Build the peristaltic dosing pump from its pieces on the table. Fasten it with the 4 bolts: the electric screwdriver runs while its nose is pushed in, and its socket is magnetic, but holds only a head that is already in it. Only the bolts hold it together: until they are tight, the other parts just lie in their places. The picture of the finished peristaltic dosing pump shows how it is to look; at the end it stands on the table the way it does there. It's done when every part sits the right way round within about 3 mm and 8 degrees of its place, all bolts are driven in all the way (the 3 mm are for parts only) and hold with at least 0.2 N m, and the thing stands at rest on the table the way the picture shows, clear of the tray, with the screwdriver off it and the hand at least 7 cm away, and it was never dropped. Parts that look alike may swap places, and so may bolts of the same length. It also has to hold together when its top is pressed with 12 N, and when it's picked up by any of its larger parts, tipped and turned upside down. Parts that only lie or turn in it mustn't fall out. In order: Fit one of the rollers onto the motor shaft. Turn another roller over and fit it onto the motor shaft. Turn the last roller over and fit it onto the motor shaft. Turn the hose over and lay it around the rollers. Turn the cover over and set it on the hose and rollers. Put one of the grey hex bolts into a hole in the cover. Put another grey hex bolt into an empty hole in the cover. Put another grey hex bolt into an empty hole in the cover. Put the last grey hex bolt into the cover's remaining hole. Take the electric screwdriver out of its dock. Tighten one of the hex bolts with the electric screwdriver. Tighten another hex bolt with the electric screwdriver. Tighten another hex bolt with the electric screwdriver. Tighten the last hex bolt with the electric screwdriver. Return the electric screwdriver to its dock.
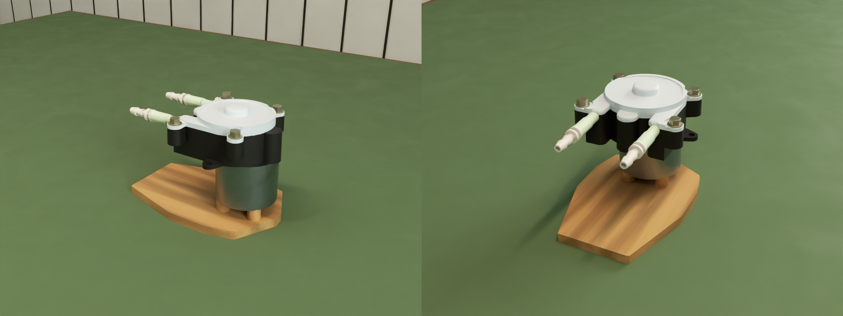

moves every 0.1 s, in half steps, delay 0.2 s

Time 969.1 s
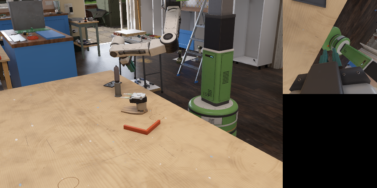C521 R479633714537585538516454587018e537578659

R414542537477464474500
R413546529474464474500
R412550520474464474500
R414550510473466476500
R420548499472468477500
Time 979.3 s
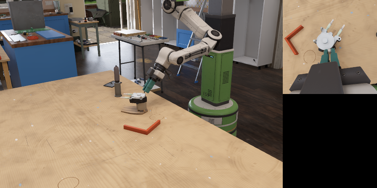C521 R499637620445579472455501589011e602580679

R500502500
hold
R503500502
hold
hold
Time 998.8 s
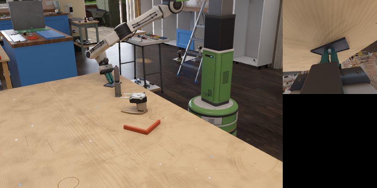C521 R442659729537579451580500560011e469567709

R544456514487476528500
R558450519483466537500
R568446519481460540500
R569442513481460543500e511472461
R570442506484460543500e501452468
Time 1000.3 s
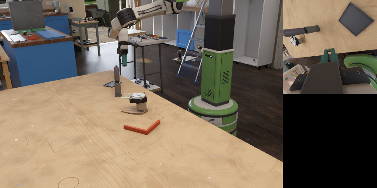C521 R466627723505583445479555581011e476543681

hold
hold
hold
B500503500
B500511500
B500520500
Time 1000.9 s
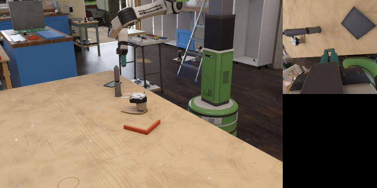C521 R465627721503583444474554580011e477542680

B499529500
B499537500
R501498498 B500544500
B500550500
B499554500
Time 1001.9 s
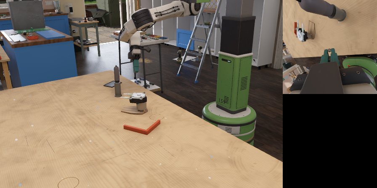C521 R488627680503583444474554580011e499542643

B499544500
B499536500
B500527500
B500518500
B500509500
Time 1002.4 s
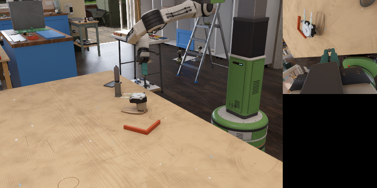C521 R500627661502583444474554580011e512542621

hold
hold
hold
hold
hold
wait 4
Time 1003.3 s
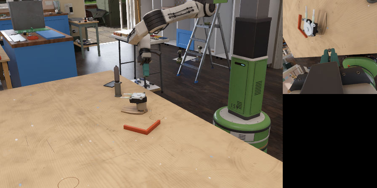C521 R502627657503583444474554580011e514542616

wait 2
R500500497
R497500490499496504500
R492500480500492510500
R486500465500486517500
R481502452498478523500
R480504446499476526500
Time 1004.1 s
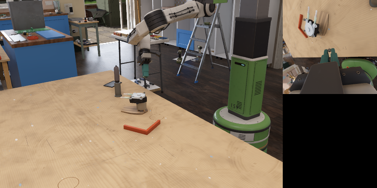C521 R501627654501583444468553579011e515542615

R480506449502476528500
R481508452501476530500e533496467
R479508453501474530500
R479510458503474530500
R480510459503476530500
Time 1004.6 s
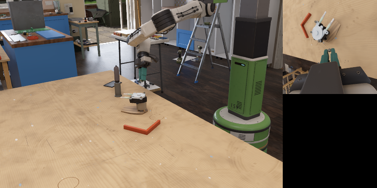C521 R495629641492582443439541568011e524541606

R480510463503476530500
R480510466503476530500
R478510469505476531500e527512483
R477512471506478529500
R479516478505482523500
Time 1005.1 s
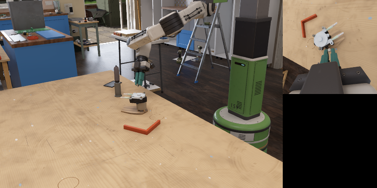C521 R490632630484581443417520552011e533545599

R483518483503486517500
R491518491503492510500
R498514496
hold
hold
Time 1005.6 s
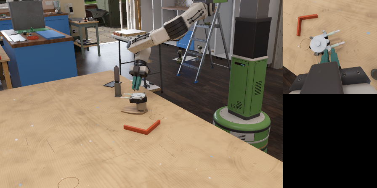C521 R485636625478580444409504541011e538549597

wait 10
R500502500
R500506500
R500510500499500502500
hold
R498502499
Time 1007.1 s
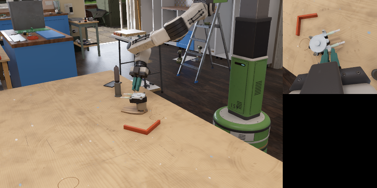C521 R485637625478580444409504541011e538550597

hold
R501500498
R503498500
R503498502
hold
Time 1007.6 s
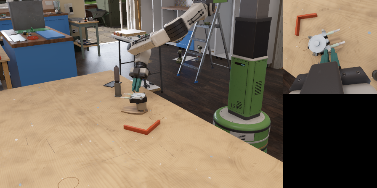C521 R485638625477579443409503541011e538551597

R500500503
R499500502
R497500500
R498500499
Re497494500
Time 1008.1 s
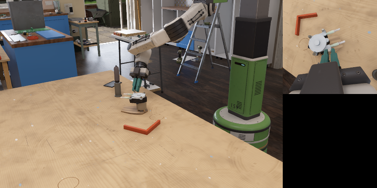C521 R486638626477579443409503541011e538551597

hold
hold
R500504500
R500508500
R500510500
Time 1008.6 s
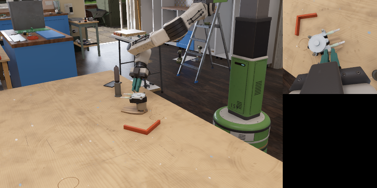C521 R485638625477579443409503541011e538551598

R500500500
hold
hold
hold
hold
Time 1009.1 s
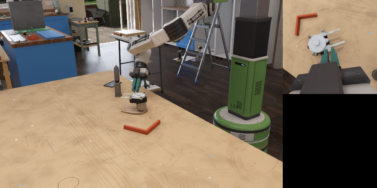C521 R485638625477579443409503541011e538551598

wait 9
R501500498
hold
R503500500
hold
hold
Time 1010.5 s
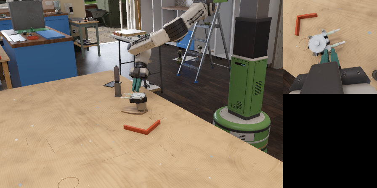C521 R485638625477579443409503541011e538551597

R500500503
R499500502
hold
hold
R498500499
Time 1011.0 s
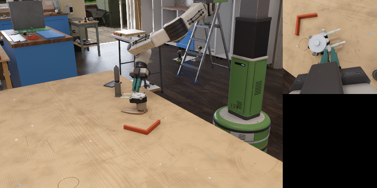C521 R485638625477579443409503541011e538551597

R501500498
hold
hold
hold
R502500501
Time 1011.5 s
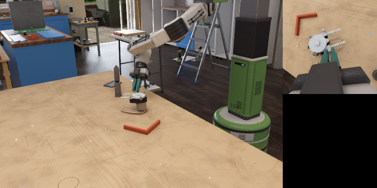C521 R485638625477579444409503541011e538551597

hold
R499504502
R499508502
hold
hold
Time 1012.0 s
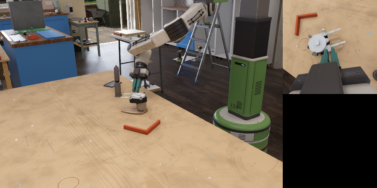C521 R485639625477579443409503541011e538551597

hold
hold
hold
hold
hold
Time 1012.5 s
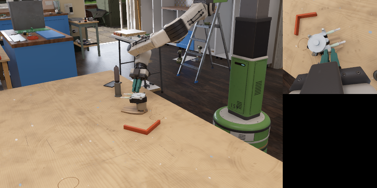C521 R485640625477579443409503541011e538552598

hold
hold
hold
hold
hold
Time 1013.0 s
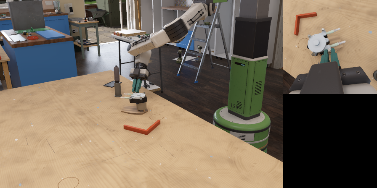C521 R485640625477579443409503541011e538552598

R500500500500500500515
R500500500500500500507
hold
hold
hold
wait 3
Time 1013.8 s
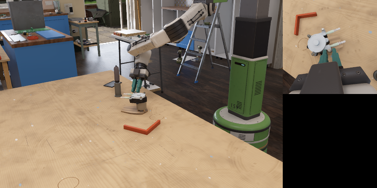C521 R485640625477579443409503541017e538552598

hold
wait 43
R502498501
R502490501
R500478500
R500460500504498501500e504472491
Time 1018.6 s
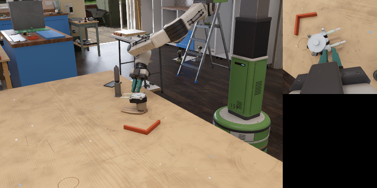C521 R485640625477579443409503541018e538552598

R498444506507494500537
R493432517513488502500
R486428527519482504500
R478432538525478506500e502482497
R472438546526476504500
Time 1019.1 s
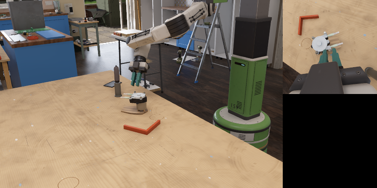C521 R485628627479582447407500537018e540546595

R467446555528474503500
R464454563528474503500e472510519
R460462565526474501500
R458470568526472499500
R459480571526472499500e456520537
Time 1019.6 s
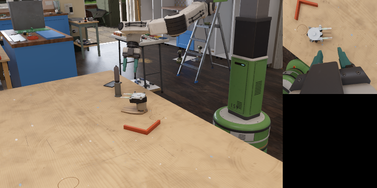C521 R478614638485592463402491517050e537545597

R457486573526472499500
R456492574524472498500
R456498574523472495500e457524546
R457506570523472495500
R460510562521474495500
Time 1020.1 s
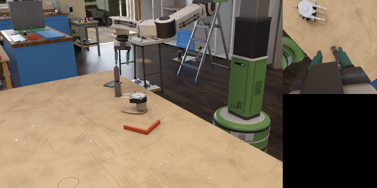C521 R466607659494599484401492486055e525550607

R472510546515482496500
R483506527508490499500
R493504513504494501500
hold
R500500500500500500500
